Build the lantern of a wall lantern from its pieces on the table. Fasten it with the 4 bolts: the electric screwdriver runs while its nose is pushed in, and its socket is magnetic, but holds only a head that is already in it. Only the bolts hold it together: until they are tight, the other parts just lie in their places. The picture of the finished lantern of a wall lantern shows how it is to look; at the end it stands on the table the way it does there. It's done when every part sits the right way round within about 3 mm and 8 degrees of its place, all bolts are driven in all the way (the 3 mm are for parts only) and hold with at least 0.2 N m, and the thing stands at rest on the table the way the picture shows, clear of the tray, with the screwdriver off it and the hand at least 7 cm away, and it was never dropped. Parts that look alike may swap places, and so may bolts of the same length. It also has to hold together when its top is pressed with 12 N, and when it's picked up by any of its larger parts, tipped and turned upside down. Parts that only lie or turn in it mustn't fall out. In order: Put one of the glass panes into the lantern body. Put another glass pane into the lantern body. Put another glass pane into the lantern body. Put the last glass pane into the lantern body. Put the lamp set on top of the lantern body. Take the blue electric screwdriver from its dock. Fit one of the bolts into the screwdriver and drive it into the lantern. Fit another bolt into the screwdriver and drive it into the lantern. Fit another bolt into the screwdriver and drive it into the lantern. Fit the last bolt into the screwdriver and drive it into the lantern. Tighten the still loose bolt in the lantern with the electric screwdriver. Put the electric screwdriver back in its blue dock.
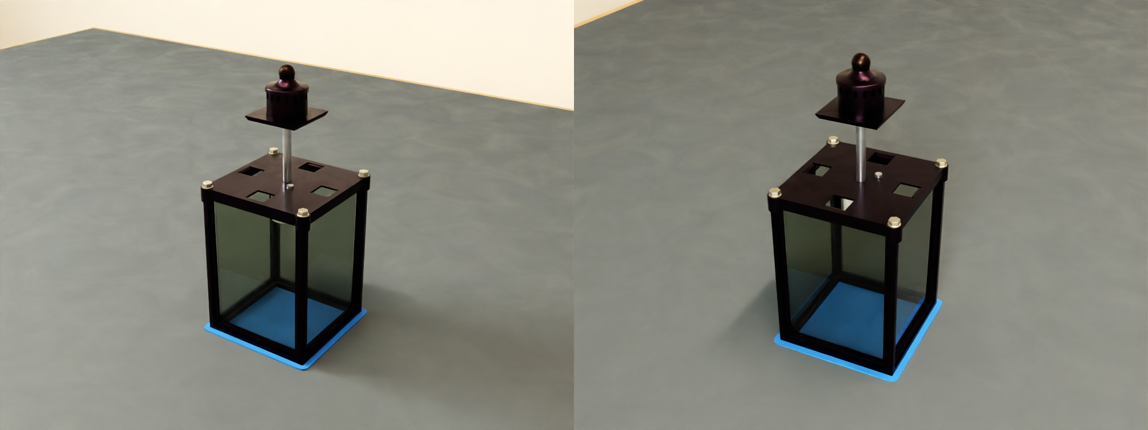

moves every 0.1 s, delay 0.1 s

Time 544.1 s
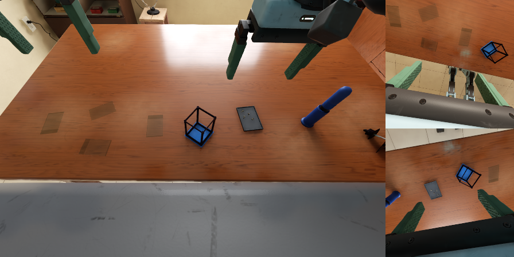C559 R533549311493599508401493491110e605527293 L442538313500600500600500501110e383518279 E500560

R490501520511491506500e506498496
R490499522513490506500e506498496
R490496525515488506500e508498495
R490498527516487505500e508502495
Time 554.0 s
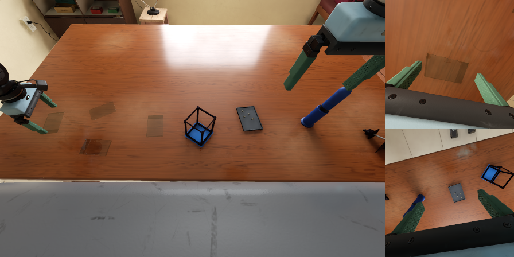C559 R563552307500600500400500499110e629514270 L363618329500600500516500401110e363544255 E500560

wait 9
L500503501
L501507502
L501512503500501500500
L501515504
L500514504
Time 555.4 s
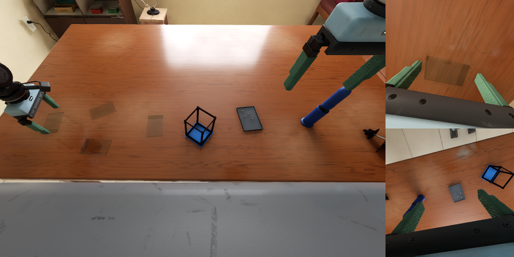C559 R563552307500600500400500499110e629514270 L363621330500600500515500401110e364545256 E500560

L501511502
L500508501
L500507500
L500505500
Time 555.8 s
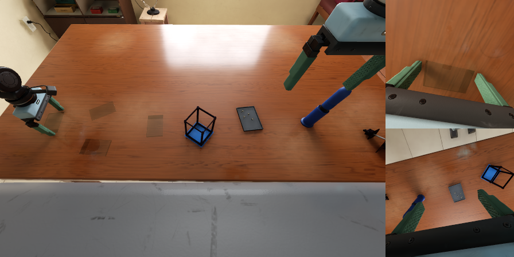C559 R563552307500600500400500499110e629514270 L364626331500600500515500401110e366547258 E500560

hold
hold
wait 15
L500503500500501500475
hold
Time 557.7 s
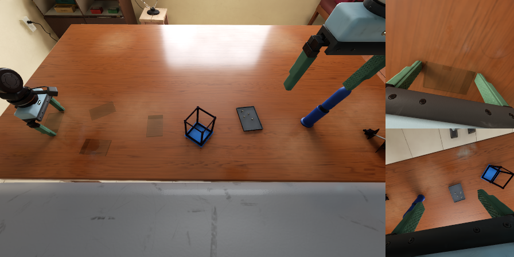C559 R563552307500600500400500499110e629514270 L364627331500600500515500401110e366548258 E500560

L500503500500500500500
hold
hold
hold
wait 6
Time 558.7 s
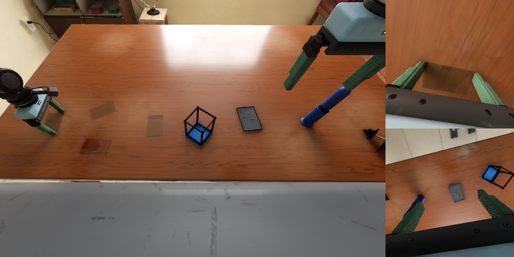C559 R563552307500600500400500499110e629514270 L364627331500600500515500401099e366548258 E500560

hold
hold
hold
hold
hold
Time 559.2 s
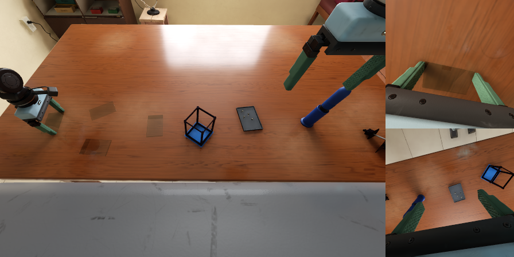C559 R563552307500600500400500499110e629514270 L364627331500600500515500401099e366548258 E500560

hold
hold
hold
hold
hold
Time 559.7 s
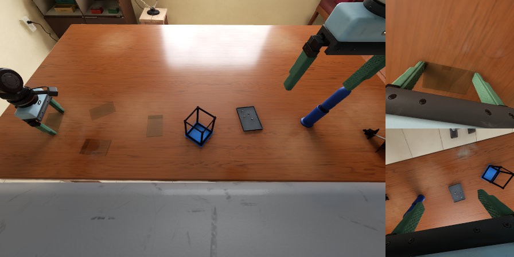C559 R563552307500600500400500499110e629514270 L364627331500600500515500401099e366548258 E500560

L500498499
L500490499
L501480500500499500500
L505473500500498499500
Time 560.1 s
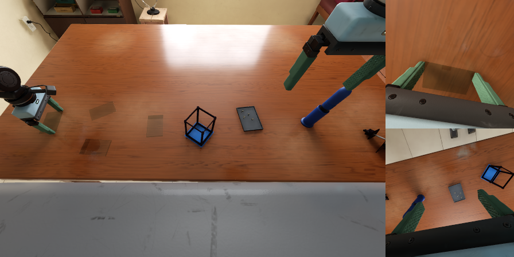C559 R563552307500600500400500499110e629514269 L364624331500600500515500401099e365547257 E500560

L517472499500494496500
L533477497499489493500
L543483496498485492500e497493498
L547486496498483491500
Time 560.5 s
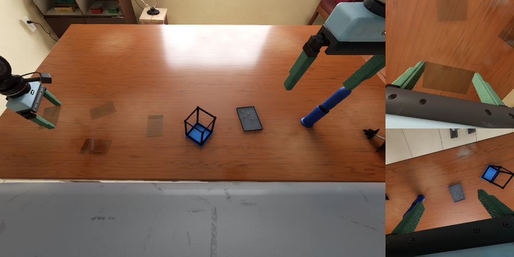C559 R563552307500600500400500499110e629513270 L374613330507600500527498404099e364544255 E500560

L549487494497482489500
L550486494497482489500
L550487493496482489500
L550486495495482489500
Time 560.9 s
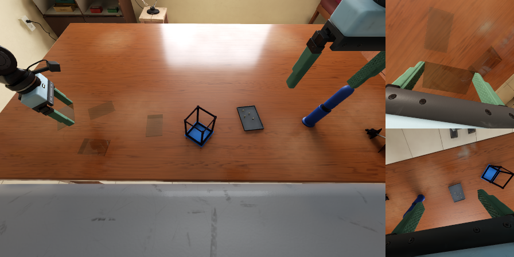C559 R563550306500600500400500499110e629513269 L395606327521598500551489414099e363541254 E500560

L550486496495482490500e503497505
R500500500500500500493 L551487496494483490500
R495502501500500502500 L551487495494483489500
R488505503500500505483 L551488494493483489500
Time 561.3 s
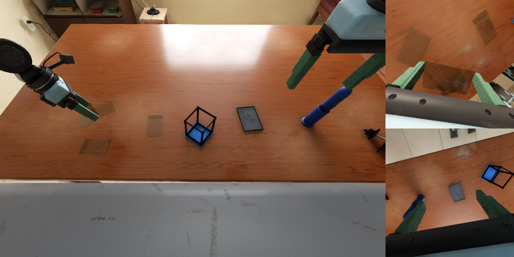C559 R563551307499600500400499499103e629513269 L417601326536593500568474432099e364541256 E500560

R477506505500500510500 L551485495492484490500
R466509506500500515478 L552485496492484490500e507499514
R458510508500501518500e495510509 L551485496491484490500
R454510510500501521475 L548484495490485489500
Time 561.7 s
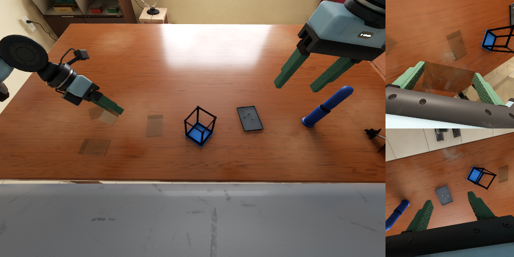C559 R551554308483598499402483499067e627515272 L439594324549587500578456455099e366541261 E500560

R451509510501500522500 L548484495490485489500e510500513
R451510509500500522477 L549486495490485490500
R453510509500500521500 L550487496490486491500
R456512509500500520486 L548489496490488491500
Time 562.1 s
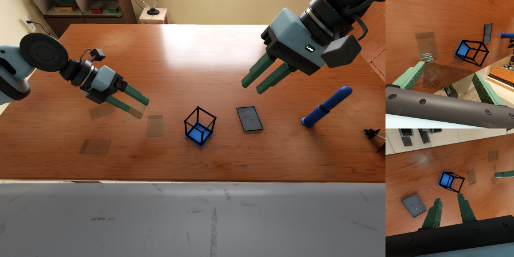C559 R530559312453588499412453499030e624521277 L461589322562579500577439480099e371542267 E500560

R459512508501500518500 L545488497492491492500e515500519
R462515506501501515496 L542493498494493494500
R466517505500501511500 L538496499495495496500
R470518504500500508500e486513512 L535496499497497497500
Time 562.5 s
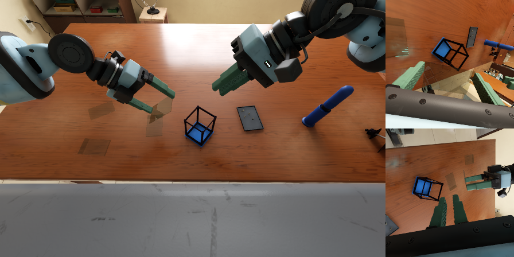C559 R515563315435576499424435500015e620530283 L478584321569572500572431496099e377542276 E500560

R476518503 L529498500499498499500
R484515501501500502500 L522499500
R491510499 L512500499
L505499499500500499500
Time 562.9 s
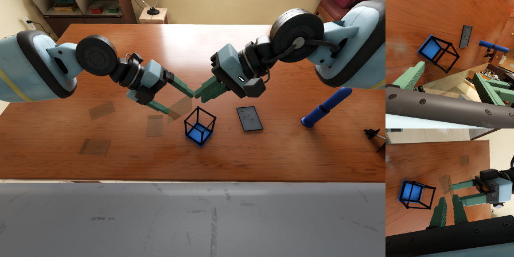C559 R504572316430571499429430499015e615535287 L491584321570571500571430501099e385543283 E500560

hold
R500500500
hold
hold
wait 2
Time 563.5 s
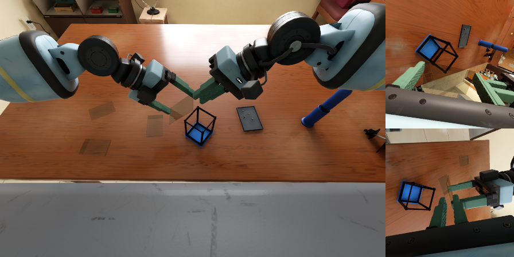C559 R503572316429571500429429499015e614536288 L492584321571570500570429501099e386543283 E500560

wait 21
R498502500
R493506499
R490509498
R490509499
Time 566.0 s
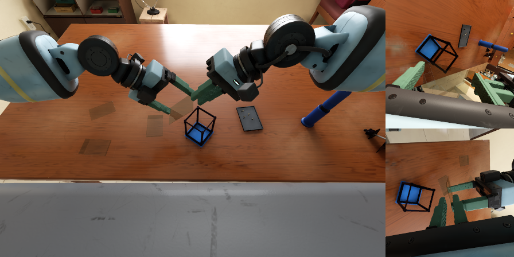C559 R502574316429571500429429499015e613536288 L492584321571571500571429501099e386543283 E500560

R493507500
R497504500
hold
hold
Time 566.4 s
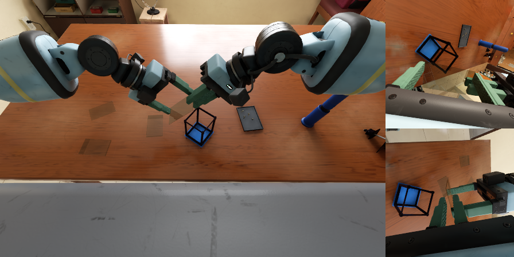C559 R499576315429571500429429499015e611537290 L492584321571570500570429501099e386543283 E500560

R500500500500500500485
hold
hold
hold
hold
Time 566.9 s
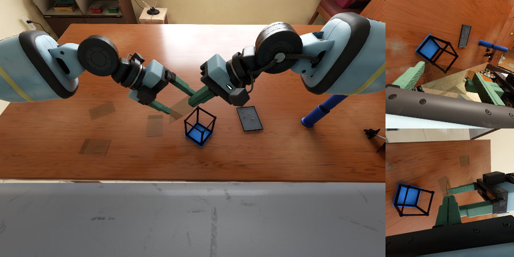C559 R499576315429571500429429499000e611537290 L492584321571570500570429501099e386543283 E500560

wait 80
L500500500500500501514
hold
L500500500500500500500
hold
hold
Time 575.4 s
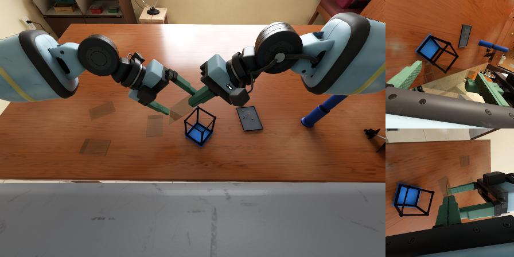C559 R499576315429571500429429499000e611537290 L492584321571571500571429501110e386543283 E500560

L497497500
L491491501
L482486502500499501500
L473485503499499502500
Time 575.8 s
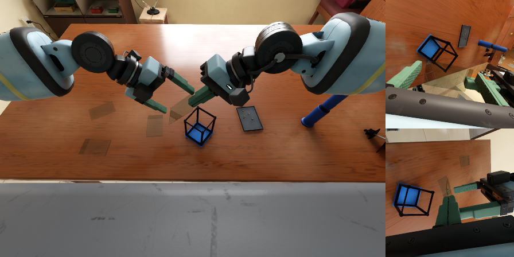C559 R499576315430571500429430499000e611537290 L489581321571571500571429501110e384543282 E500560

R497498503 L466495507497498505500
R492496508499501499500 L460509511496496509500
R490492512495503492500 L456519514495494512500e490494491
R492487512490506482500e466468519 L455522516495493513500
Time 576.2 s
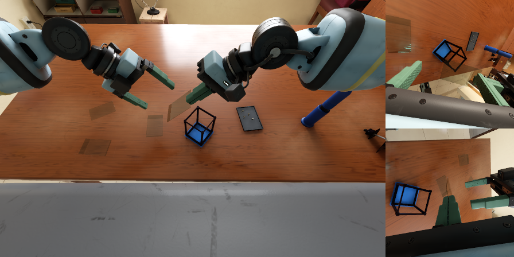C559 R497575318431572499428431501000e609537291 L474582325563577500577437507110e379540277 E500560

R496485509487509475500 L455523516495493513500
R501485503487511472500 L455524515496493512500e496497495
R505486500488512471500 L456524516496493512500
R507486500489513470500 L456524516496493513500
